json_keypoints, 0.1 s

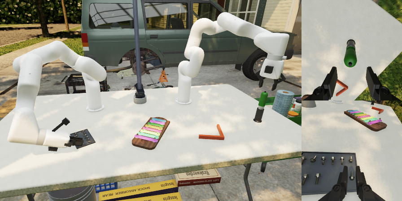R 489 -376 790, -26 85 -45, 93 34 12, 17. L 424 694 999, 0 0 -100, 87 50 0, 60. Camera 1308 -144 1360, -90 16 -41, 17 99 0
{"right": {"points": [520.4, -478.3, 844.4, 472.2, -382.3, 787.8, 506.5, -369.6, 792.1]}, "left": {"points": [424.4, 694.2, 1119.1, 459.1, 714.1, 999.1, 389.8, 674.5, 999.1]}}

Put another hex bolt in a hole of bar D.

{"right": {"points": [520.1, -479.2, 844.5, 479.9, -380.3, 788.8, 498.5, -373.4, 791.2]}, "left": {"points": [424.6, 694.0, 1119.1, 459.3, 713.9, 999.1, 390.0, 674.4, 999.1]}}
